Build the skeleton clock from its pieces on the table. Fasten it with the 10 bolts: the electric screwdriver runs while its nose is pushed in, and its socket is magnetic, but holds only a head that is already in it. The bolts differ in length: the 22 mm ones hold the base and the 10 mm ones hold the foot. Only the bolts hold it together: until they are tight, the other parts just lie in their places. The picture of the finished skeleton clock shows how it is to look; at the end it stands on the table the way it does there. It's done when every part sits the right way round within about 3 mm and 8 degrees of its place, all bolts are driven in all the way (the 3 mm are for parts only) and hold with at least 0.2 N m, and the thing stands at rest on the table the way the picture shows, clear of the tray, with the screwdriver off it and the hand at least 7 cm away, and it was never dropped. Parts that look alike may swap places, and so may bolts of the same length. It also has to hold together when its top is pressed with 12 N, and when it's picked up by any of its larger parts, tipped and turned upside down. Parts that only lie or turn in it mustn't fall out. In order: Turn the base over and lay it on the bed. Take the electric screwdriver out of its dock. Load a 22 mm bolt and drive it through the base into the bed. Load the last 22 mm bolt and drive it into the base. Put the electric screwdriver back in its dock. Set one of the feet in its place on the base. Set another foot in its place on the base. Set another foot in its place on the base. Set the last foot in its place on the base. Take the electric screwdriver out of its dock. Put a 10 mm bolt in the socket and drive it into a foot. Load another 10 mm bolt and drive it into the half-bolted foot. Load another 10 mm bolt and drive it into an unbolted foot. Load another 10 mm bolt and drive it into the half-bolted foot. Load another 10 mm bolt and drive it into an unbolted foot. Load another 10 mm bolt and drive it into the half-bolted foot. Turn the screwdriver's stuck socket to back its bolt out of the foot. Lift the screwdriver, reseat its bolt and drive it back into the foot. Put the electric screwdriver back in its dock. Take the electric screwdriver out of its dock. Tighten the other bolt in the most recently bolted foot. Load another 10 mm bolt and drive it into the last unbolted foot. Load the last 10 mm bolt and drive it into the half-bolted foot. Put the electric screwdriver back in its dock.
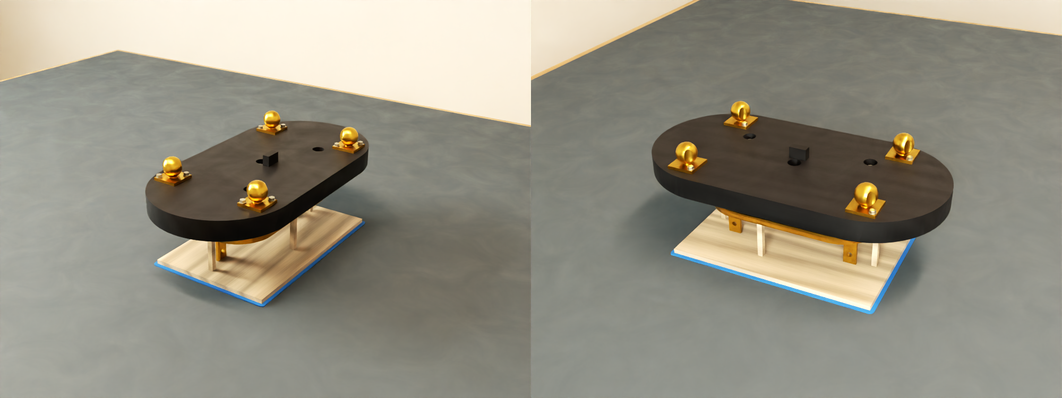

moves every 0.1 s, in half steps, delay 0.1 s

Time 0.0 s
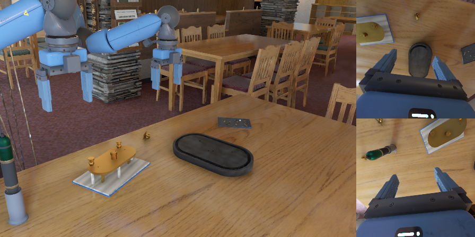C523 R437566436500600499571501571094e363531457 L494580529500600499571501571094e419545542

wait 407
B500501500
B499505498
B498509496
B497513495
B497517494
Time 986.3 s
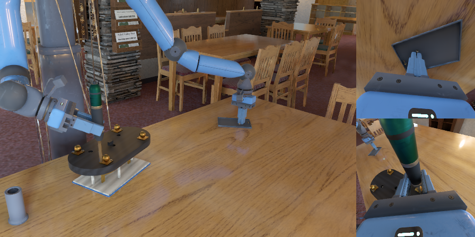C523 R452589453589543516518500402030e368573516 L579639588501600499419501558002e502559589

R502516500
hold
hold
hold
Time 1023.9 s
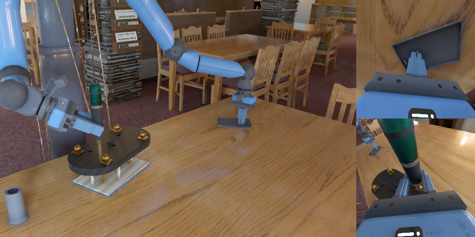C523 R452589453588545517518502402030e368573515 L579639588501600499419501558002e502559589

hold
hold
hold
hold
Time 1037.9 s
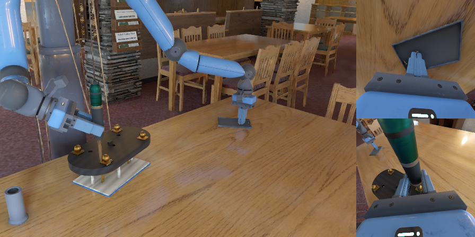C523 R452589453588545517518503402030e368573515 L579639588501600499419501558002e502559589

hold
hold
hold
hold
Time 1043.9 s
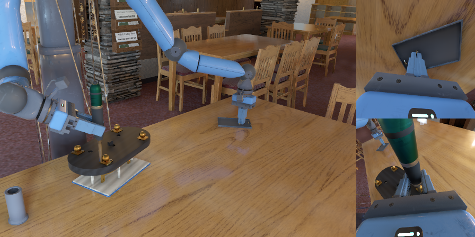C523 R452589453585545528530503405030e371572509 L579639588501600499419501558002e502559589

hold
hold
hold
hold
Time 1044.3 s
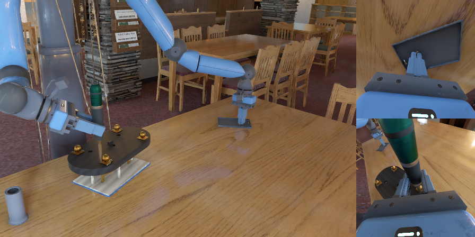C523 R452589453585545528530503405030e371572509 L579639588501600499419501558002e502559589

hold
hold
hold
hold
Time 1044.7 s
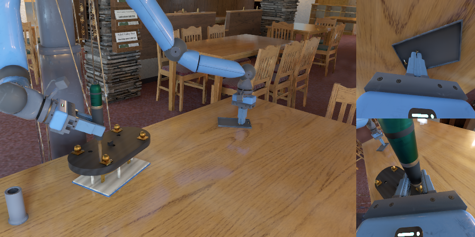C523 R452589453585545528530503405030e371572509 L579639588501600499419501558002e502559589

hold
hold
hold
hold
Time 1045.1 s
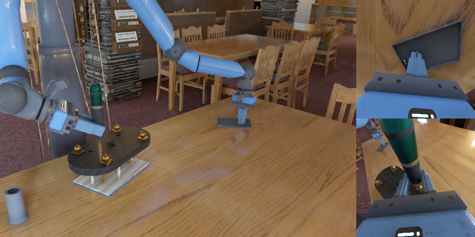C523 R452589453585545528530503405030e371572509 L579639588501600499419501558002e502559589

hold
hold
hold
hold
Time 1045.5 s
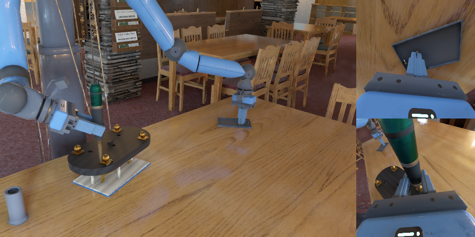C523 R452589453585545528530503405030e371572509 L579639588501600499419501558002e502559589

hold
hold
hold
hold
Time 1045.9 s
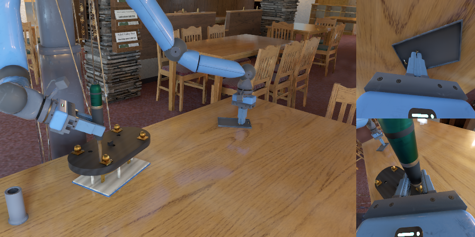C523 R452589453585545528530503405030e371572509 L579639588501600499419501558002e502559589

hold
hold
hold
hold
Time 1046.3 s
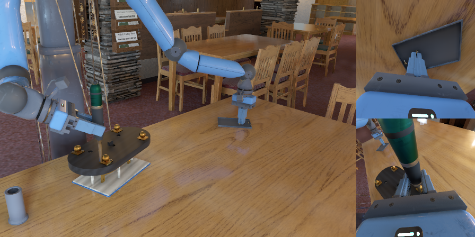C523 R452589453585545528530503405030e371572509 L579639588501600499419501558002e502559589

hold
hold
hold
R503492495496504499500
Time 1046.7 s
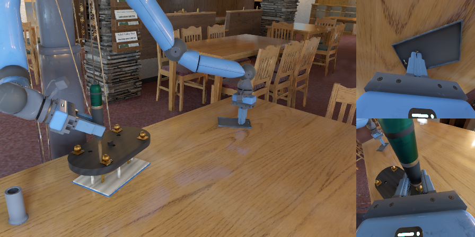C523 R452589453585545528530503405030e371572509 L579639588501600499419501558002e502559589

R503490493498508498500
R499490492503512495500
R496490486509512493500
R495490491508512489500
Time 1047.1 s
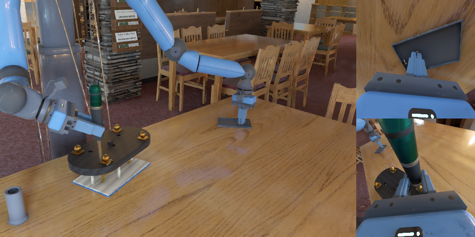C523 R452589452587544524524505403030e370572511 L579639588500600499419501558002e502559589

R491488497504514485500
R488488502499510482500
R489488506495504483500
R487490510490502485500
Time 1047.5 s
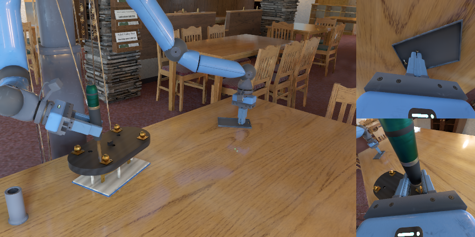C523 R451588452591538519519504402030e368573514 L579639588500600499418501558002e502559589

R490490512486502490500
R496492513485502496500
R503494510486500502500
R507498507489500506500
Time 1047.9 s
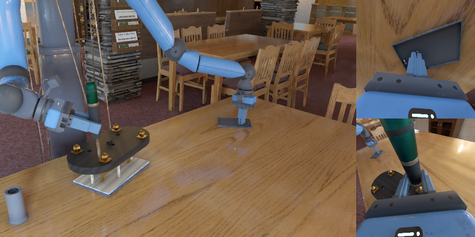C523 R450588454592537515517498401030e366574519 L579639588500600499418501558002e502559589

R510498502491500509500
R512496500496500511500
R510496497499498508500
R507498493503498508500
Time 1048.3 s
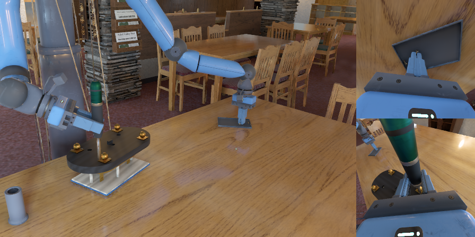C523 R452587454589543515517500401030e367574518 L579639588501600499419501558002e502559589

R503498491507500505500
R499498492508500501500
R495498493510500497500
R491494495509500491500
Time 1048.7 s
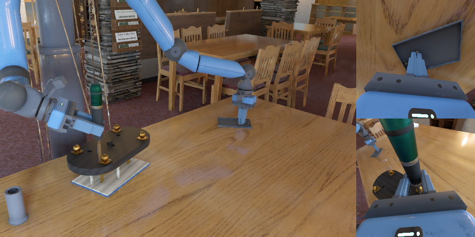C523 R452588452589542518518505402030e368573515 L579639588500600499419501558002e502559589

R488492502504502487500
R487492506500502486500
R489492510496500486500
R492492511492500489500
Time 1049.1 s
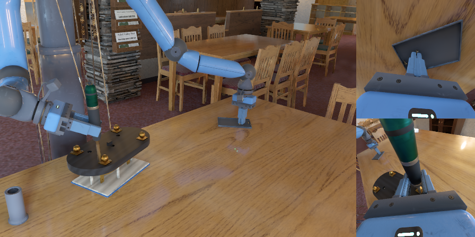C523 R450588452591537517517503402030e367573515 L579639588500600499418501558002e502559589

R492494515489500492500
R498494514488500498500
R504496516486498502500
R506498511489498506500
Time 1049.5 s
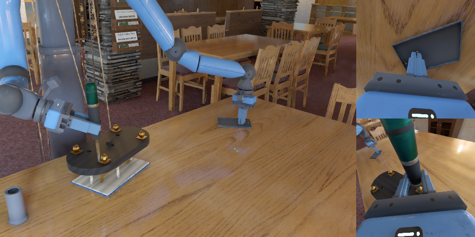C523 R450588453592538515517498401030e366574518 L579639588500600499418501558002e502559589

R509498509491500509500
R512498502496500513500
R512500498500498510500
R507504495503498508500
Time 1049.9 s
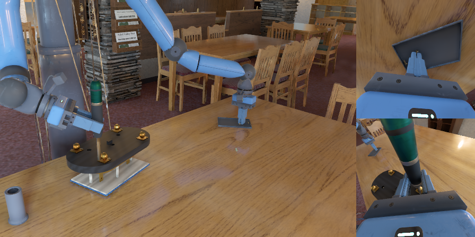C523 R452587454589543515517499401030e367574518 L579639588501600499419501558002e502559589

R503504495505500505500
hold
R501498508496498503500
R502498512494498503500
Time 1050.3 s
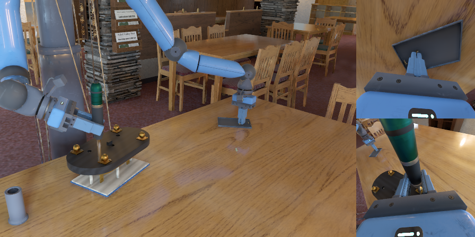C523 R452588452589543516517502401030e368573515 L579639588501600499419501558002e502559589

hold
hold
hold
hold
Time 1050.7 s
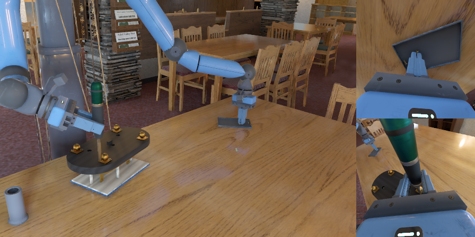C523 R452587453589543516517501401030e368573516 L579639588501600499419501558002e502559589

hold
hold
hold
hold
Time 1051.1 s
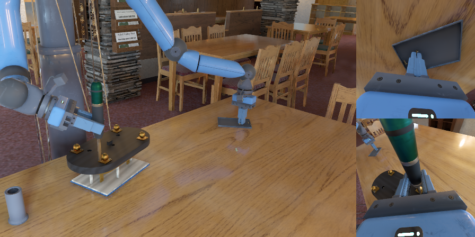C523 R452587453589543516517500401030e368573516 L579639588501600499419501558002e502559589

hold
hold
hold
hold
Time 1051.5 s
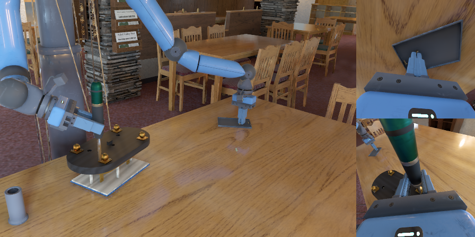C523 R452587453589543516517500401030e368573516 L579639588501600499419501558002e502559589

hold
hold
hold
hold
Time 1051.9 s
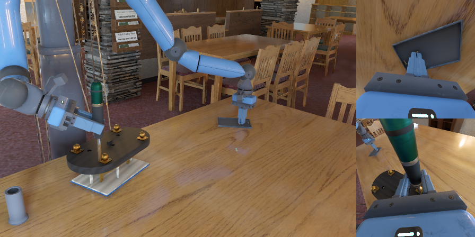C523 R452587453589543516517500401030e368573516 L579639588501600499419501558002e502559589

hold
hold
hold
hold
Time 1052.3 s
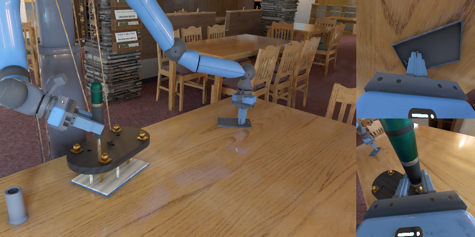C523 R452587453589543516517500401030e368573516 L579639588501600499419501558002e502559589

hold
hold
hold
hold
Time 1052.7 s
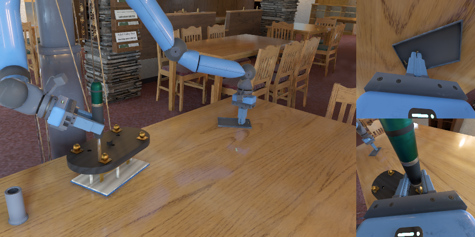C523 R452587453589543516517500401030e368573516 L579639588501600499419501558002e502559589

hold
hold
hold
hold
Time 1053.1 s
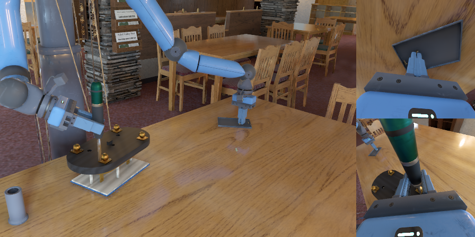C523 R452587453589543516517500401030e368573516 L579639588501600499419501558002e502559589

hold
hold
hold
hold
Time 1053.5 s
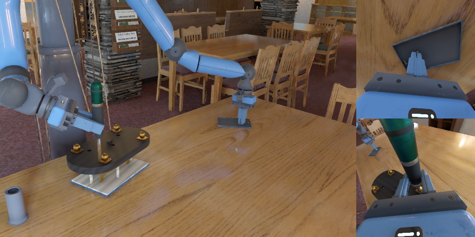C523 R452587453589544516517500401030e368573516 L579639588501600499419501558002e502559589

hold
hold
hold
hold
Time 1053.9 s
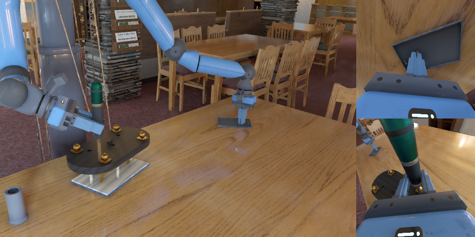C523 R452587453589544515517500401030e368573516 L579639588501600499419501558002e502559589

hold
hold
hold
hold
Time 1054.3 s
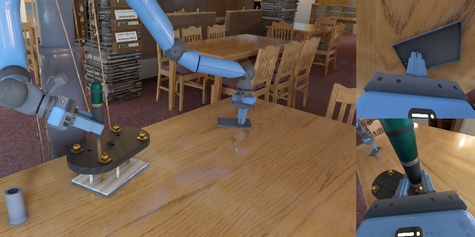C523 R452587453589544516517500401030e368573516 L579639588501600499419501558002e502559589

hold
hold
hold
hold
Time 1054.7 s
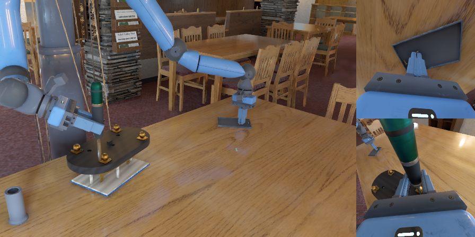C523 R452587453589544515517500401030e368573516 L579639588501600499419501558002e502559589

hold
hold
hold
hold
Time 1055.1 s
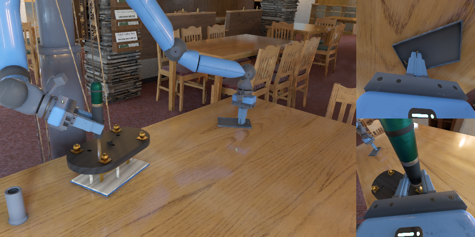C523 R452587453589544516517500401030e368573516 L579639588501600499419501558002e502559589

hold
hold
hold
hold
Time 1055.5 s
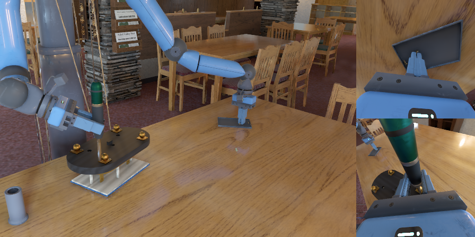C523 R452587453589544516517500401030e368573516 L579639588501600499419501558002e502559589

hold
hold
hold
hold
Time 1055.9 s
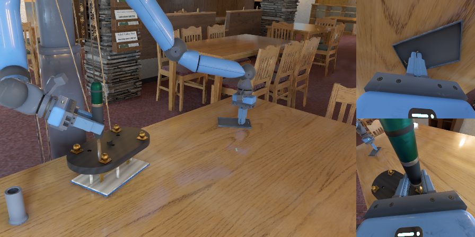C523 R452587453589544515517500401030e368573516 L579639588501600499419501558002e502559589

hold
hold
hold
hold
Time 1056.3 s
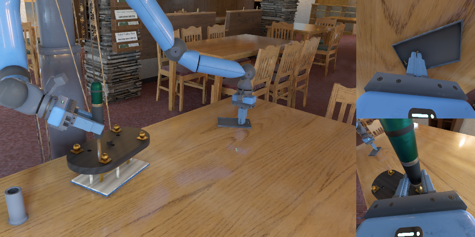C523 R452587453589544516517500401030e368573516 L579639588501600499419501558002e502559589

hold
hold
hold
hold
